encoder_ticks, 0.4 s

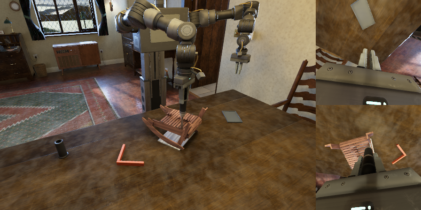R joints 101 5 -128 58 -63 28 -63, 656 -155 294, 1 0 -100, 50 -87 0, 30. L joints 110 58 -125 118 -69 1 -99, 430 401 283, 0 0 -100, -92 -40 0, 9. Torso joints 867. Base. Camera 1287 -552 657, -81 34 -47, 40 92 -2
3200,2102,596,2713,1337,2364,1331,30,3294,2706,627,3396,1261,2054,926,9,867,0,0,2048

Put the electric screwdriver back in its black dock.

3199,2193,636,2779,1381,2347,1321,0,3295,2702,628,3399,1260,2054,932,9,867,0,0,2048
